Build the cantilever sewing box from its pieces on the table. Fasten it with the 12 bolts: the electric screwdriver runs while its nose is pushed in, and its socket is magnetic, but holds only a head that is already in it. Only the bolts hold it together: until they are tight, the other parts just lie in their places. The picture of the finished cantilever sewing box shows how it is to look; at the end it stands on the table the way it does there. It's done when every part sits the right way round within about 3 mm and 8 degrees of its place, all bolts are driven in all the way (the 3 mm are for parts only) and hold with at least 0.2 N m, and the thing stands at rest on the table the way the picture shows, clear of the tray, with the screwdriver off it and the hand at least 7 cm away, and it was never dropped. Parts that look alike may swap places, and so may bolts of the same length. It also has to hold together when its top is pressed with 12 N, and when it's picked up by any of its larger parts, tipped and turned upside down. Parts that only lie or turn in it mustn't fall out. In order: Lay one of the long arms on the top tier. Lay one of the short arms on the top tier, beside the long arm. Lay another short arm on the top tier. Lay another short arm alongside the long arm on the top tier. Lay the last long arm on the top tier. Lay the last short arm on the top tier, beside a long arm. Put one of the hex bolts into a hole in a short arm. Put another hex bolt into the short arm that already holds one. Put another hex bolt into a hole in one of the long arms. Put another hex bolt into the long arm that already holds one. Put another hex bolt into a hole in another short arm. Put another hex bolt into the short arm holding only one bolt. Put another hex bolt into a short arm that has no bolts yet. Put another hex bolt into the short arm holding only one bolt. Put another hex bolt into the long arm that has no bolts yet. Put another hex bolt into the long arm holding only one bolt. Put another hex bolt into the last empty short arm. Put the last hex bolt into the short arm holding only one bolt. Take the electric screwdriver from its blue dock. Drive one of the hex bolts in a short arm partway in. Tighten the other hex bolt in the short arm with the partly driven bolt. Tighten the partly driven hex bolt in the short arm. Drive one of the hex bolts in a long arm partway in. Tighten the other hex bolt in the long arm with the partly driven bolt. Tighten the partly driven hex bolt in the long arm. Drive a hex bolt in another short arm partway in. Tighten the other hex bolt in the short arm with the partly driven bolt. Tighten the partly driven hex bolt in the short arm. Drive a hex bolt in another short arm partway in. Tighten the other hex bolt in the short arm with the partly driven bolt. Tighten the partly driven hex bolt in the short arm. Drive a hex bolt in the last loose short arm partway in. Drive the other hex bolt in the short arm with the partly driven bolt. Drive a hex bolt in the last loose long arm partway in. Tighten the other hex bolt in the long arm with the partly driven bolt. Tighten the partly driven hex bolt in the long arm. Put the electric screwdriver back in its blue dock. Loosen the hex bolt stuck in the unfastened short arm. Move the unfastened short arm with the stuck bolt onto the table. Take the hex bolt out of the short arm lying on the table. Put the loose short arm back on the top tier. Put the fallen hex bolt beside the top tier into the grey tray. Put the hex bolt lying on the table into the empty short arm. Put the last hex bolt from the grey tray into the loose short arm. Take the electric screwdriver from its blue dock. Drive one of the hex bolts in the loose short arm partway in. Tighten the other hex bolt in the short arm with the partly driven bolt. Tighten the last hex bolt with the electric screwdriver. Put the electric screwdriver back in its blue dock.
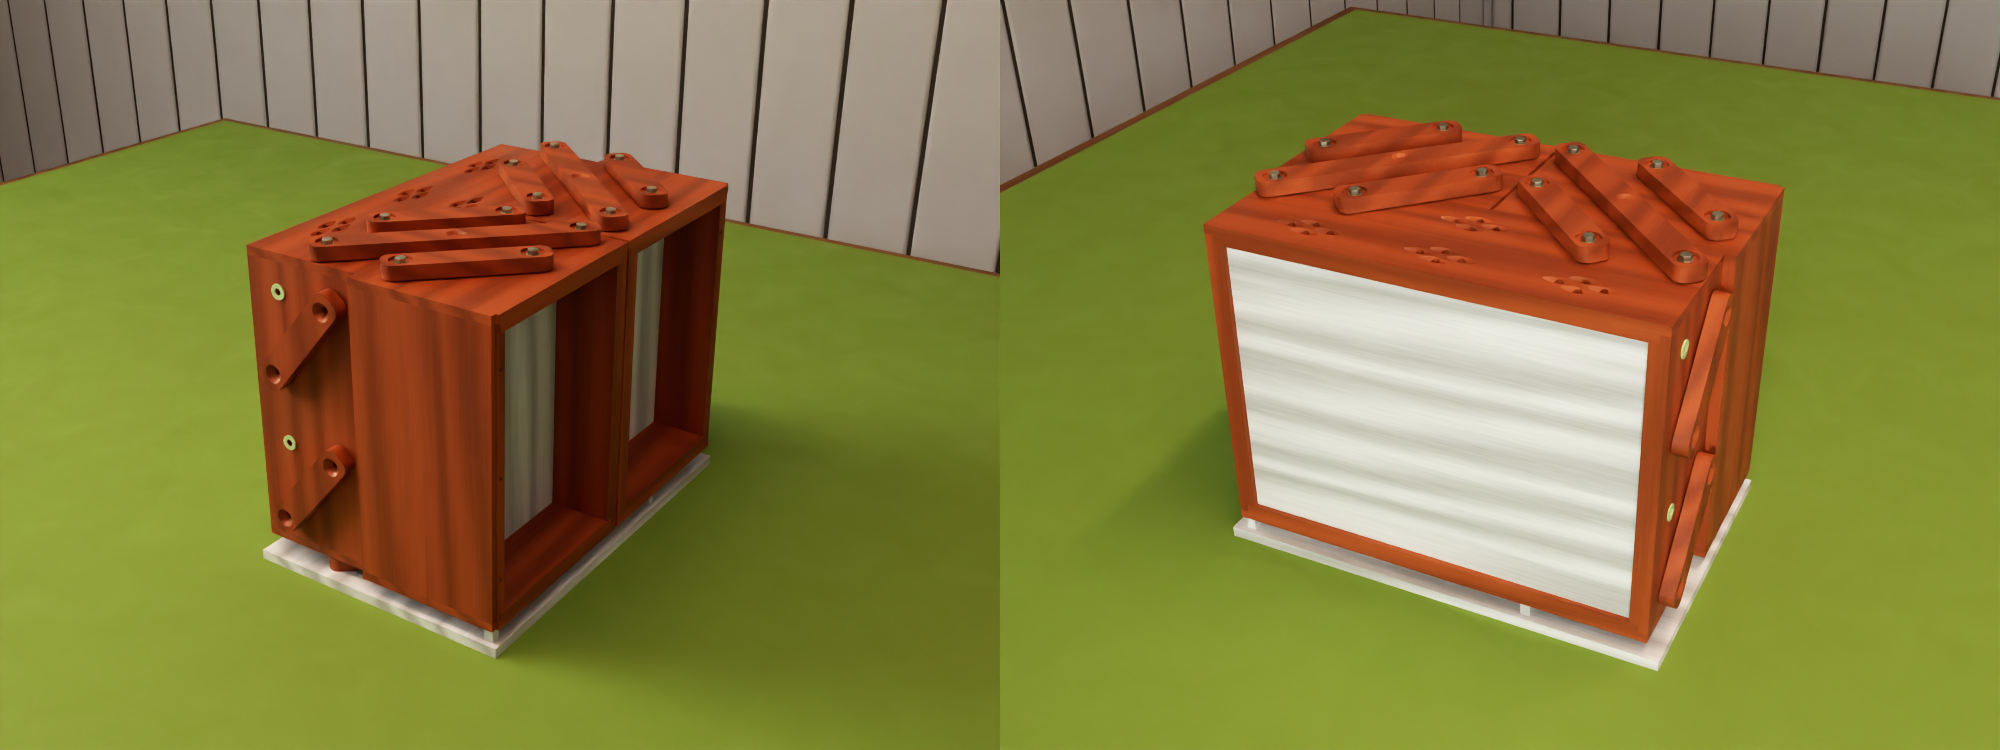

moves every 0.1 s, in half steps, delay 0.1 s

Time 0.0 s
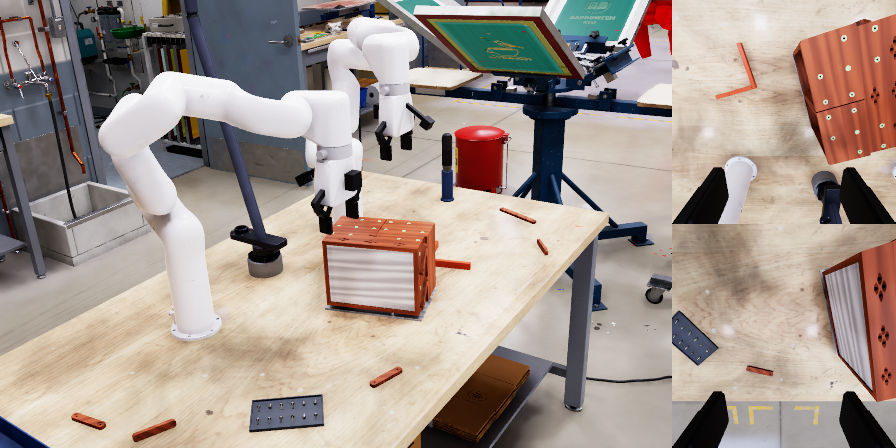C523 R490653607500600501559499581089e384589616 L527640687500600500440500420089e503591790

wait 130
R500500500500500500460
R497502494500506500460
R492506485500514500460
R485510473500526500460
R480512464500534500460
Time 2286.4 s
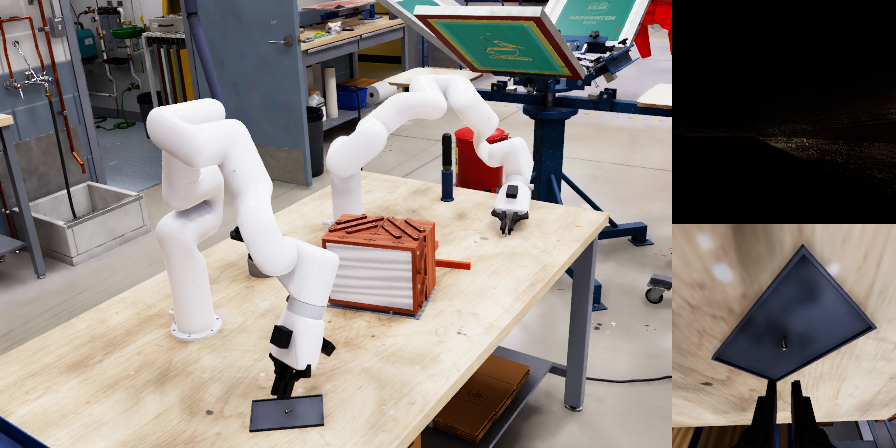C523 R458712540467588467570500428012e418592615 L614722744465547419592500461011e558626764

hold
L500500500500500500489
hold
hold
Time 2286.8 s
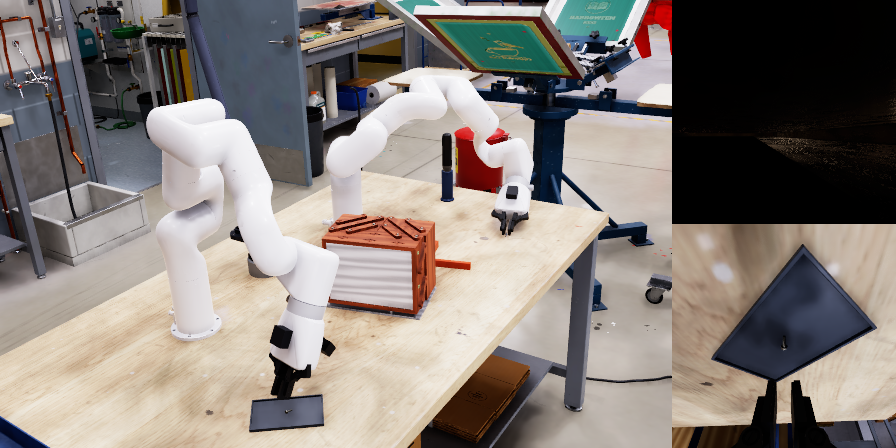C523 R458712540467588467570500428012e418592615 L614722744465547419592500461010e559626765

hold
hold
hold
hold
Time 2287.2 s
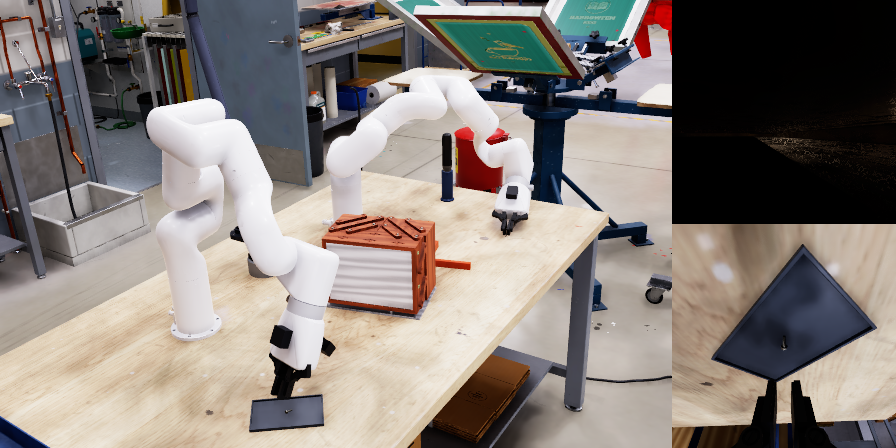C523 R458712540467588467570500428012e418592615 L614722744465547419592500461006e559626765

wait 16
L500496500
L500490500
L498482498
L494472497502504500500
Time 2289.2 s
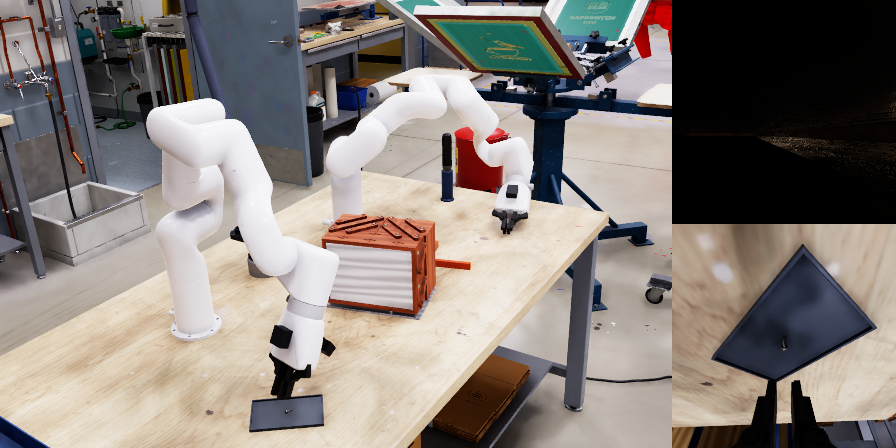C523 R458712540467588467570500428012e418592615 L614721744465547419592500461006e558626765

L481460490504510498500
L462446478508522495500
L443438467511532493500
L434434460515538492500
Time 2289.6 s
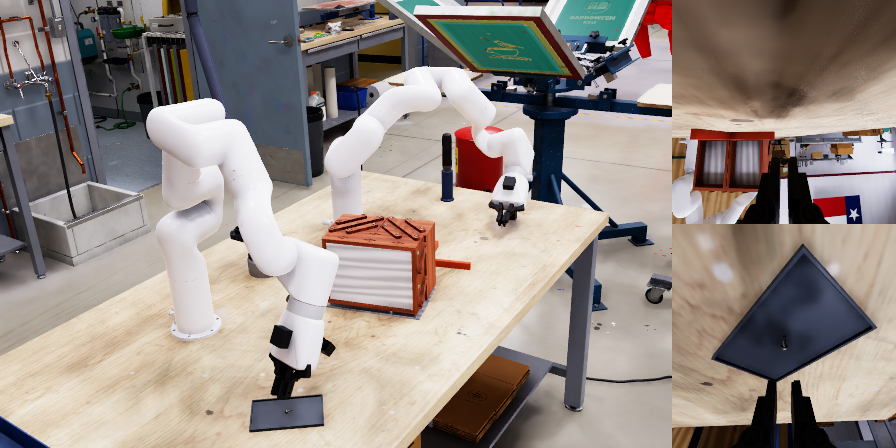C523 R458712540467589467570500428012e418592615 L608712741459551424588499452006e554619762

L430438463515538491500
L430440461513540491500
L432444460513540489500
L432444460513540489500
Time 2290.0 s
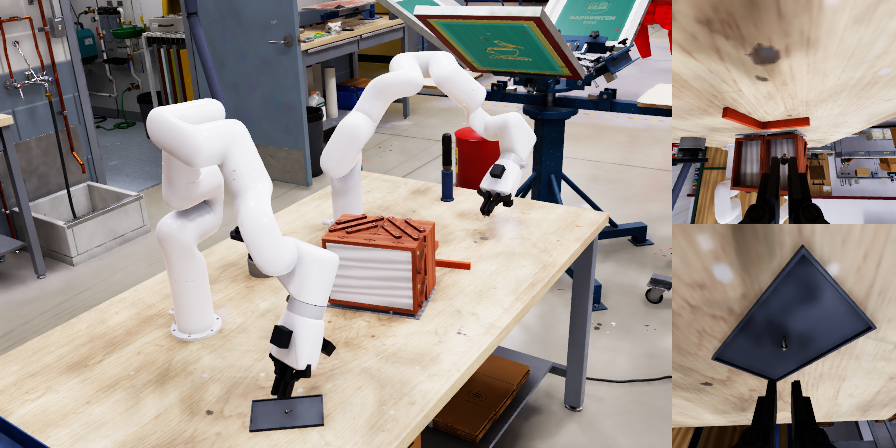C523 R458712540467589467570500428012e418592615 L594700733445561442572499431006e542606755

L432444460511538487500
L432446460509538487500
L432446460509540487500
L432452460509540487500
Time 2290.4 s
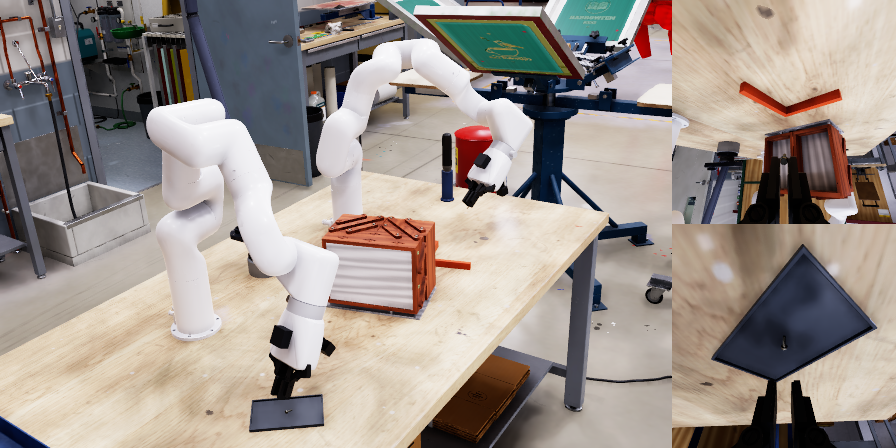C523 R458712540467589467570500428012e418592615 L580689725439570462551499414006e527596754

L434454460509538485500
L436456460506538483500
L434458460504538484500
L434460460502538484500
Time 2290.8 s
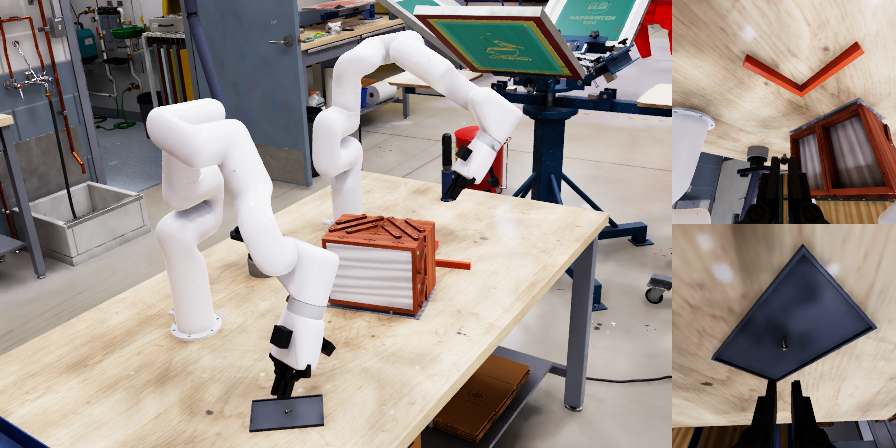C523 R458712540467589467570500428012e418592615 L566679717440578483526499403006e512590756

L434464462503538486500
L436466460502538484500
L434468458500538484500
L436472460498536484500
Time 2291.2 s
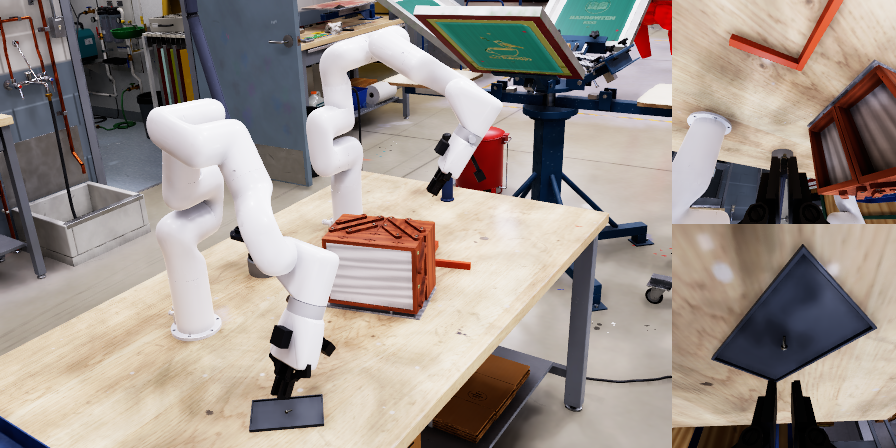C523 R458712540467589467570500428012e418592615 L552672708447585500499499400006e501587761

L436474460498536484500
L434478458498538484500
L436480460496538484500
L436484460495538486500
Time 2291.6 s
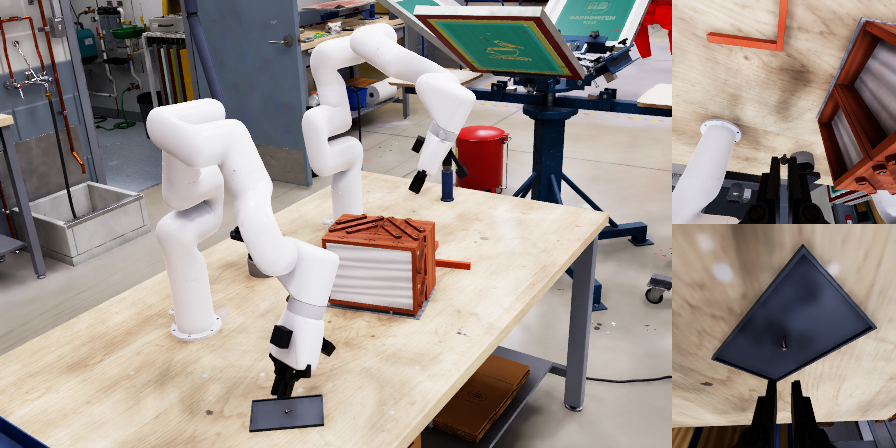C523 R458712540467588467570500428012e418592615 L539667700458590511473499404006e493586766

L438484460493536487500
L436486458491536487500
L436488458491536485500
L436492458491536487500
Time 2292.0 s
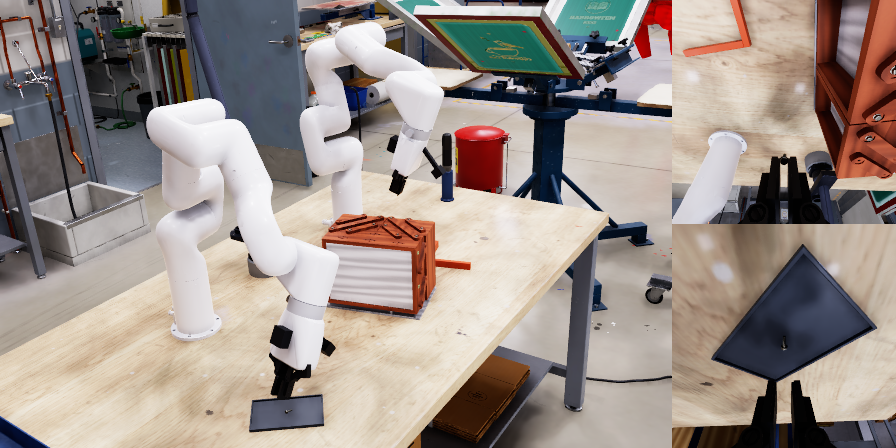C523 R458712540467588467570500428012e418592615 L526664692471595516449498414006e488587770

L436492460491536487500
L436494460489536489500
L436494458487536489500
L440498460487536489500
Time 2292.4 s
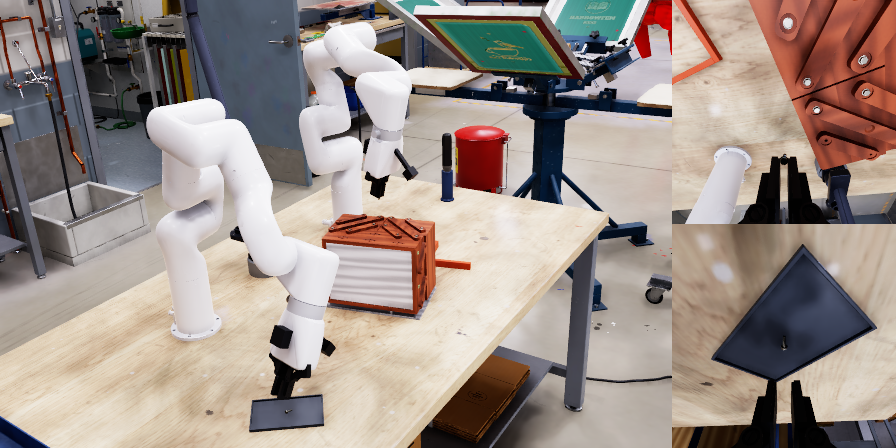C523 R458712540467588467570500428012e418592615 L512663684484598515428499430006e486587773

L449506469489530491500
L470516481494518497500
L487520491496508500500
L496514498498502500500
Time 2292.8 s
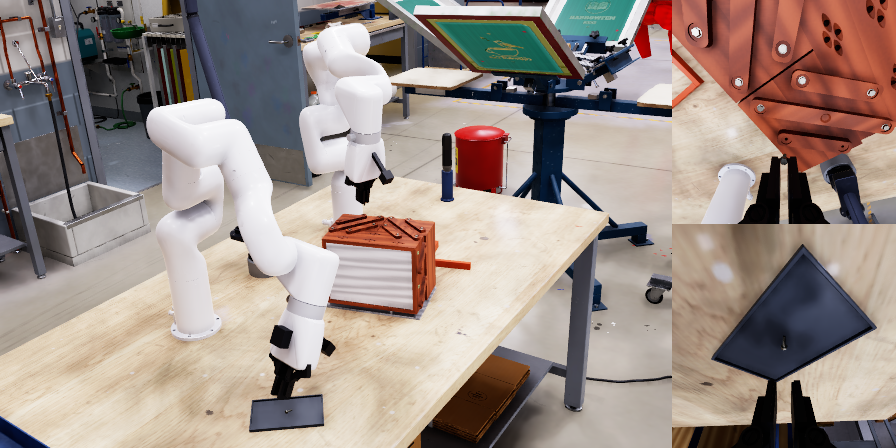C523 R458712540467588467570500428012e418592615 L504665678491599511417499444006e485587774

hold
hold
hold
hold
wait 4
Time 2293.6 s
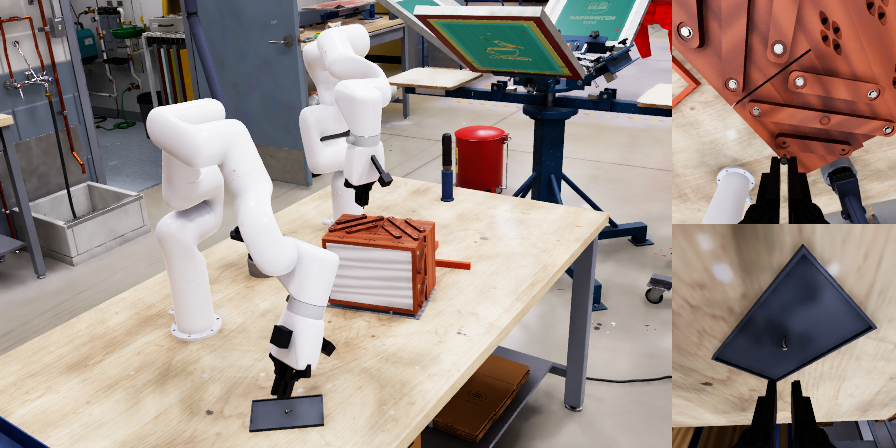C523 R458712540467588467570500428012e418592615 L503666678491599510417498445006e485587774

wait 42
L500504500
L500510500
L498514502
L498512504
L498510504
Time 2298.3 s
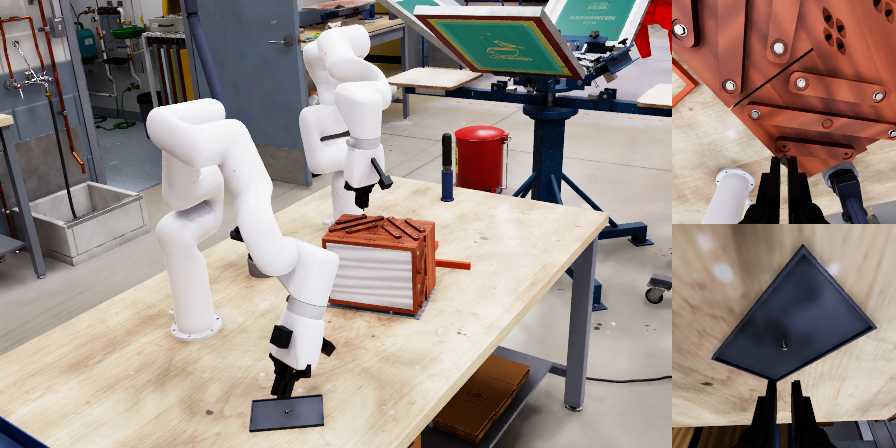C523 R458712540467588467570500428012e418592615 L503668678491599511417499445006e485587774

L498510502
L498510502
L498510502
L498510502
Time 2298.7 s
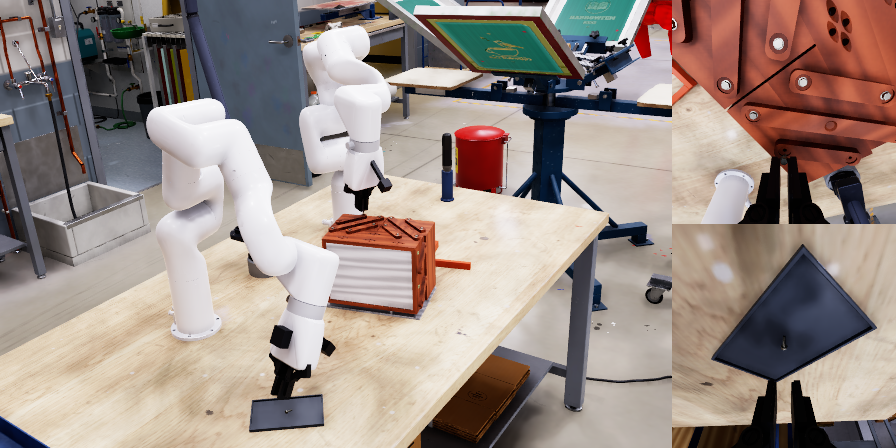C523 R458712540467588467570500428012e418592615 L503670679491599510417499445006e485587775

L500508500
hold
L502504498
L500504500493500495500
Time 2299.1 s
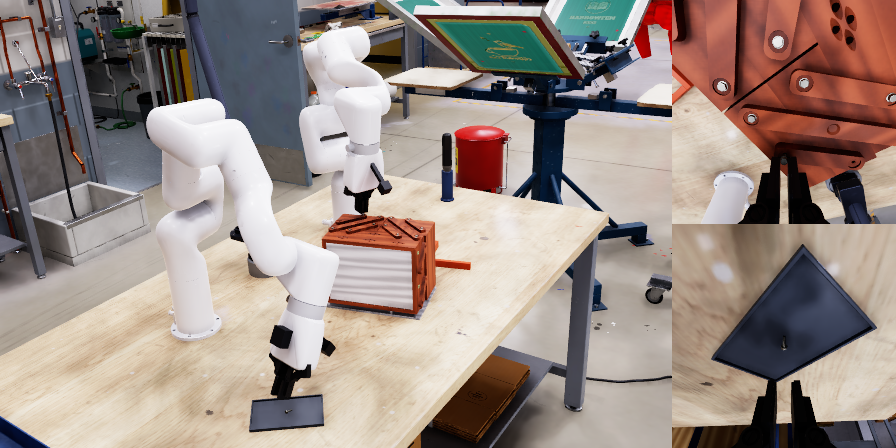C523 R458712540467588467570500428012e418592615 L503671679491599510417499445006e485587774

L498504502485500485500
L496502502478500480500
L496502504478500478500
L496502504478500478500
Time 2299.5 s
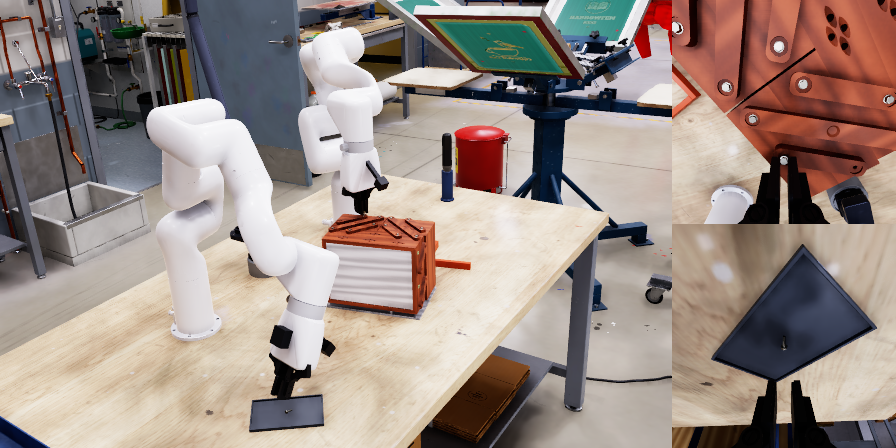C523 R458712540467588467570500428012e418592615 L503672679501600500417501445006e482589781

L496502502476500478500
L498504502483500486500
hold
L500502500
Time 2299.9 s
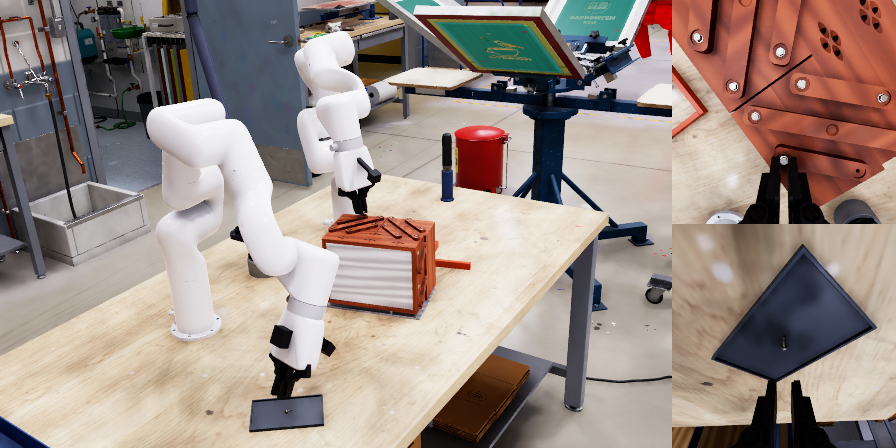C523 R458712540467588467570500428012e418592615 L502672680514598486417504444006e477593791

L498502502
hold
L498500500
hold
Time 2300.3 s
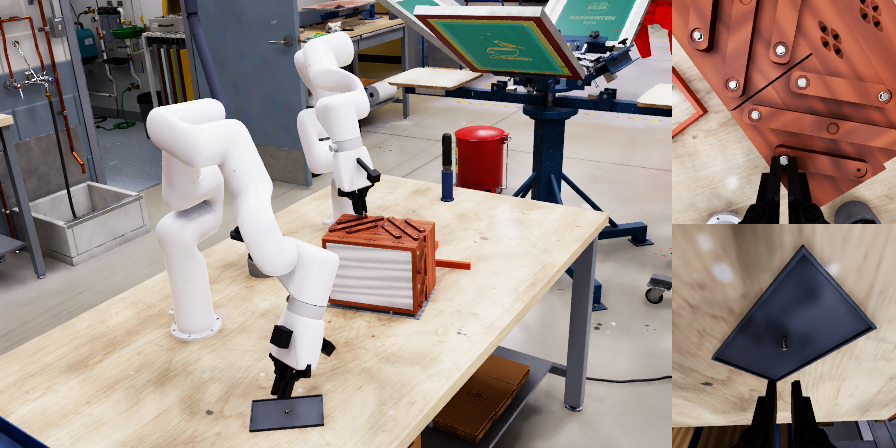C523 R458712540467588467570500428012e418592615 L502673680514598486417504444006e477593792

hold
L500500500
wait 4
Le557492507
hold
hold
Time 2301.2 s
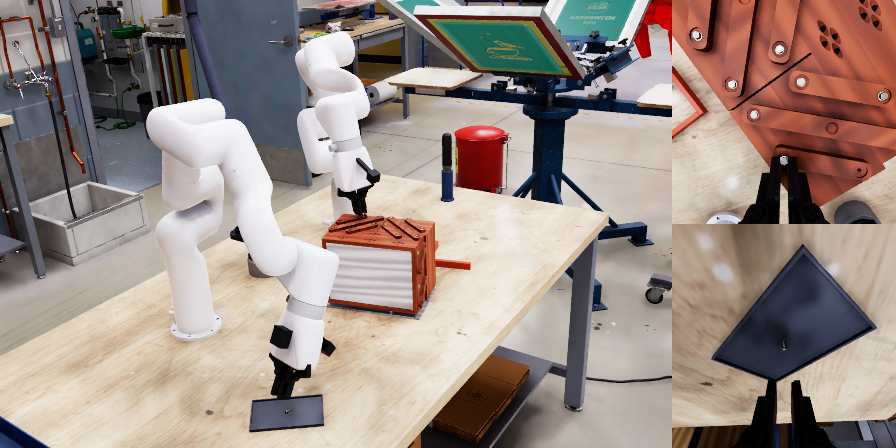C523 R458712540467588467569500428012e418592615 L502673680514598486417504445006e481593793

hold
hold
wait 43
L500500500500500500508
hold
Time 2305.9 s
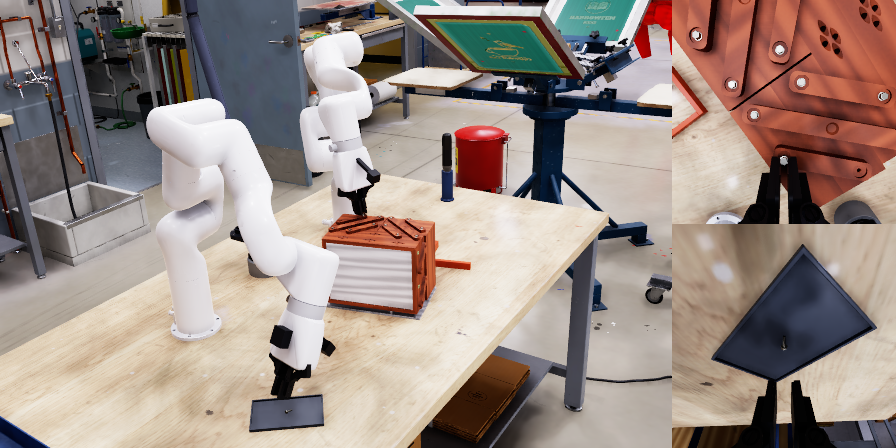C523 R458712540467588467570500428012e418592615 L502673680514598486417504444006e484592793

L500500500500500500514
L500500500500500500508
hold
hold
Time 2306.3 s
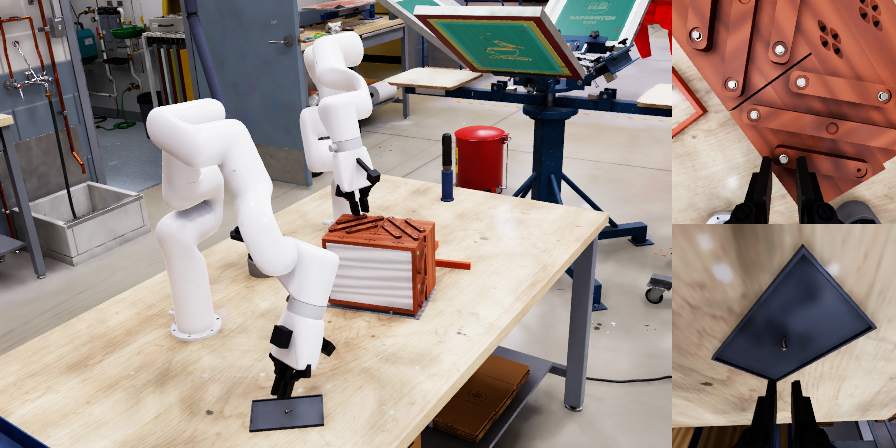C523 R458712540467588467570500428012e418592615 L502673680514598486417504444020e484592793

hold
hold
L500498500
L500492500
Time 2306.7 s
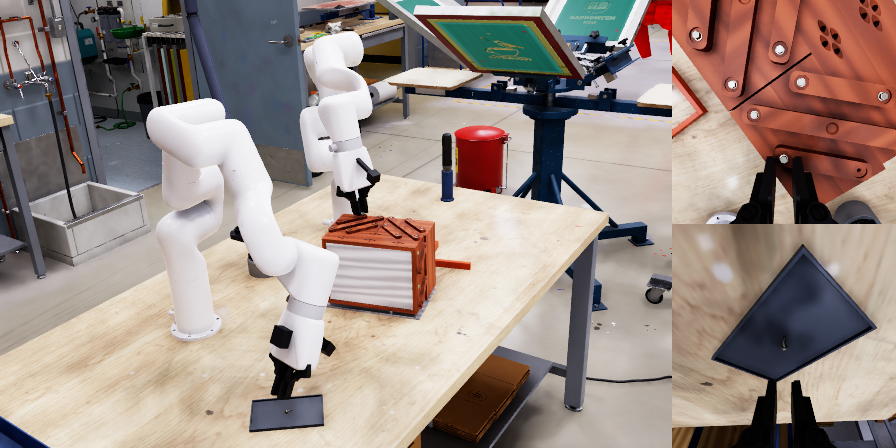C523 R458712540467588467570500428012e418592615 L502673680514598486417504444015e484592793

L500482502
L502474504500498500500
L509474515498492500500
L524474540498478498500
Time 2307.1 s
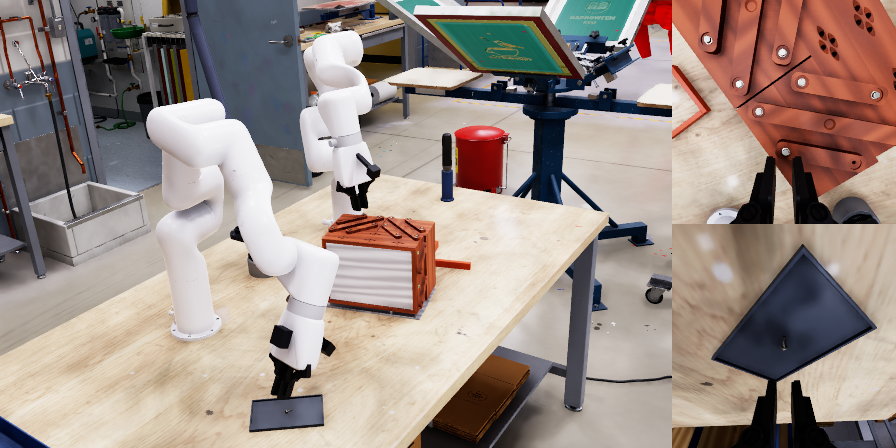C523 R458712540467588467570500428012e418592615 L502669681514598486418504444015e484593794

L536478561498468496540
L541484572496462496540
L543488574496462496540
L545490576498462496540
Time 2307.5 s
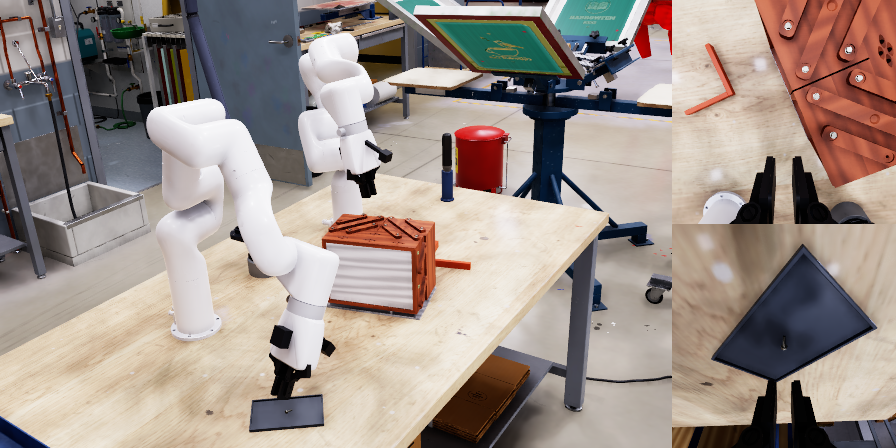C523 R458712540467588467570500428012e418592615 L509665693519597487432503427017e479599805

L546490578498460496540
L544492578500460496532e449554535
L546494578499460494500
L545494576499460494500
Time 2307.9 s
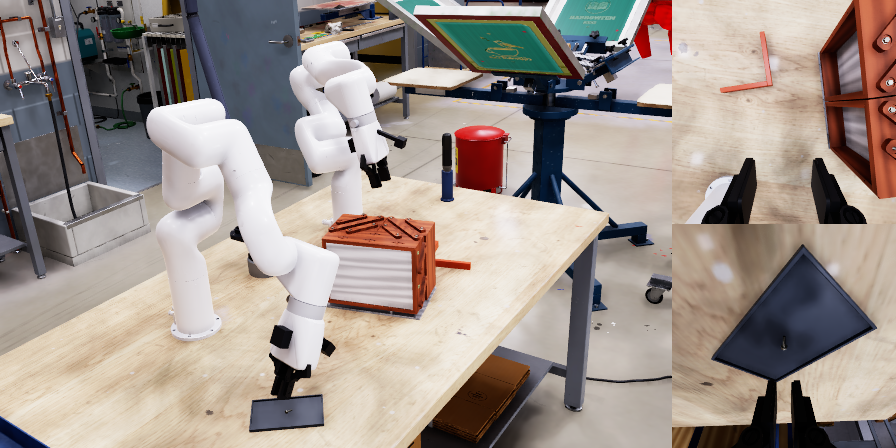C523 R458712540467588467570500428012e418592615 L518663708524597490455503411052e470611815

L544494578499460494500
L541494574499462494500
L543494576499460494500e443542495
L543494576499460494500
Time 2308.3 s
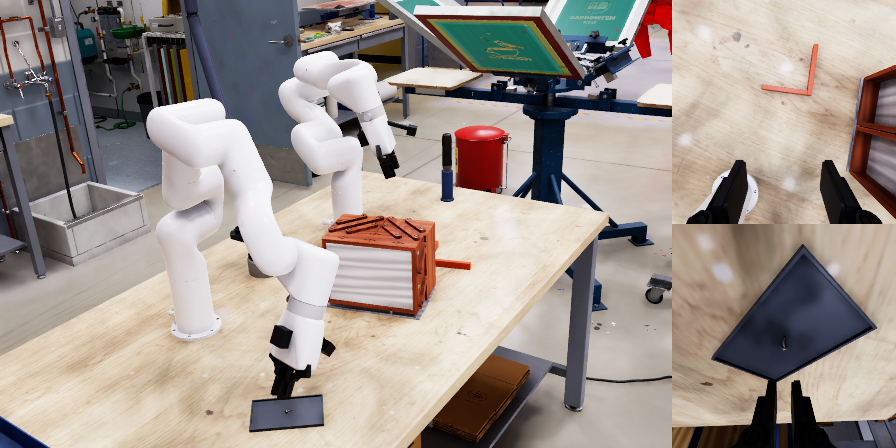C523 R458712540467588467570500428012e418592615 L527662724530595496481502402062e460622819

L545494576501460494500
L545496576501460494500
L545496576501460494500
L545494576501462494500e454508462
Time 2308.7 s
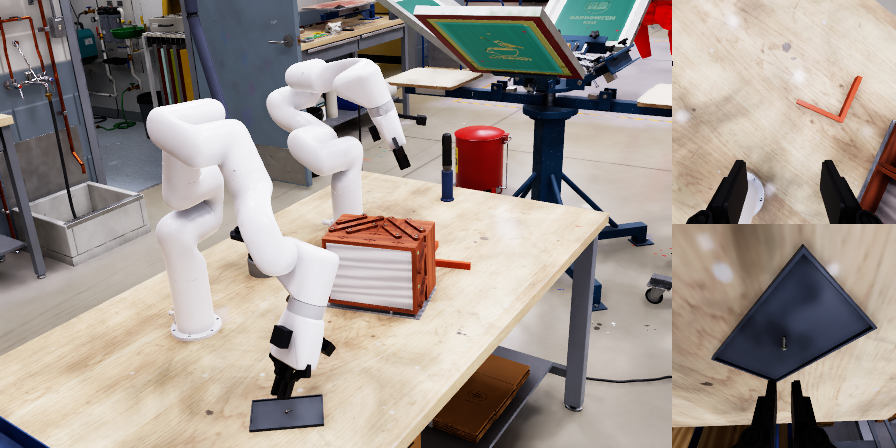C523 R458712540467588467570500428012e418592615 L536661739533594505509502400062e449629816

L545496576503462494500
L543494576503460494500
L541494576503460494500
L544494578503460494500
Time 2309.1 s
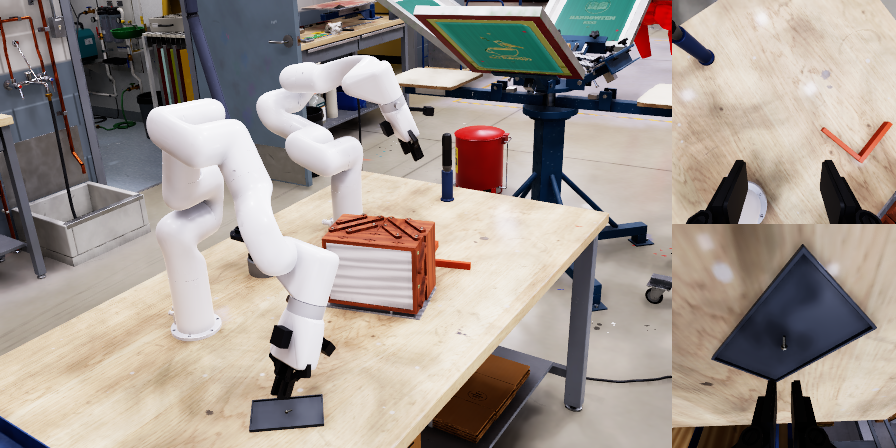C523 R458712540467589467570500428012e418592615 L545660755534593515536502407062e441629808

L543496576503462494500
L544496578503460494500
L542496578503460494500e496456442
L544496578505460493500
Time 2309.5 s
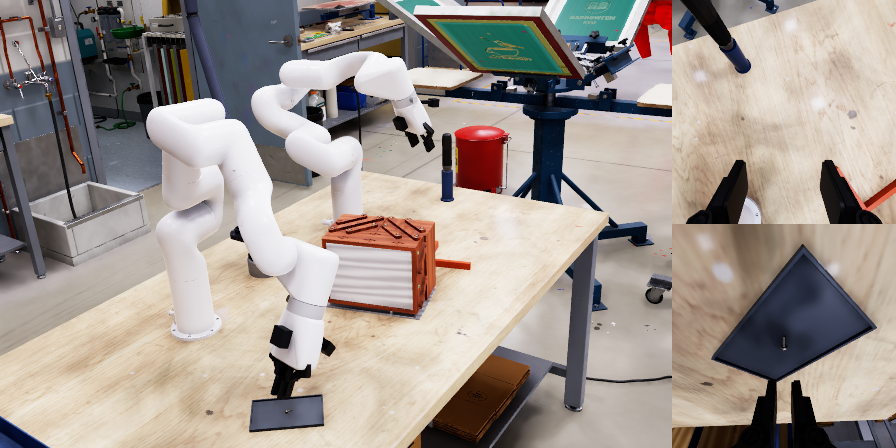C523 R458712540467589467570500428012e418592615 L554659771531591526561502421062e438623798

L544498578506462495500
L544498578506462495500
L544500578506460495500
L546498578505460493500
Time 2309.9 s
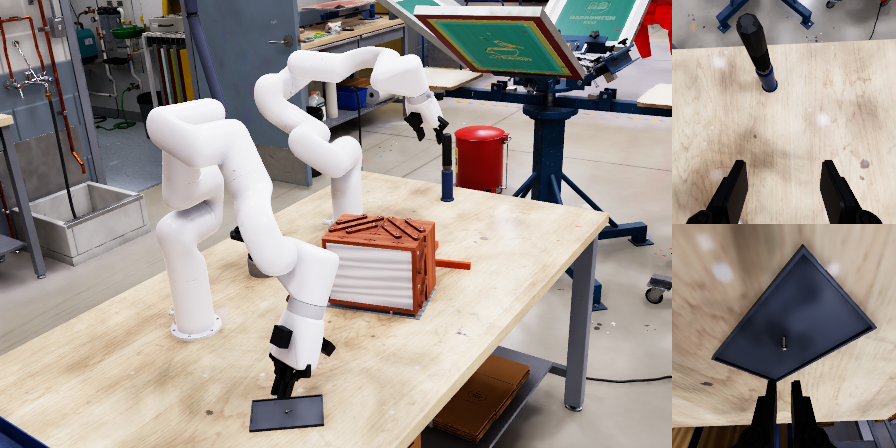C523 R458712540467589467570499428012e418592615 L563659786525590536580502440062e441612788

L546500578506462495500
L544500580506462495500
L542504578508464497500
L542506578508464497500
